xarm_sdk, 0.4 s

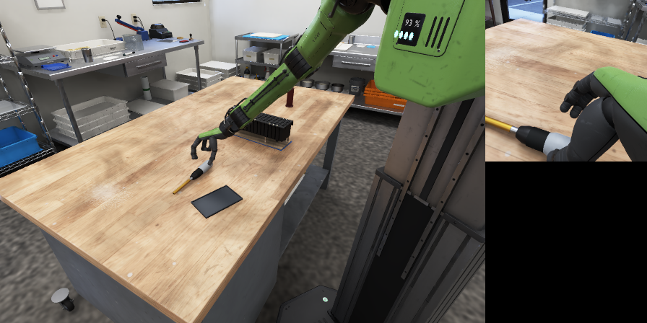R 286 -600 60, 40 21 -89, 59 -80 8, 53, tips 15 12 125, 24 80 125, 6 81 125, -10 41 65. Base. Camera 512 258 606, -35 -77 -54, -91 42 0
arm.set_servo_cartesian([286.2, -600.2, 59.9, 175.2, -26.4, 38.5])
arm.set_gripper_position(472)
arm.move_thumb(14.8, 12.3, 124.7)
arm.move_index(23.8, 80.1, 125.1)
arm.move_middle(5.9, 81.0, 125.1)
arm.move_ring(-9.7, 40.5, 64.7)
base.move(0.0, 0.0, 0.0)

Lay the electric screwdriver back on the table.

arm.set_servo_cartesian([286.6, -599.5, 67.2, 175.9, -26.4, 38.1])
arm.set_gripper_position(460)
arm.move_thumb(14.8, 13.5, 124.2)
arm.move_index(23.8, 80.6, 125.1)
arm.move_middle(5.9, 81.1, 125.4)
arm.move_ring(-9.6, 40.6, 65.0)
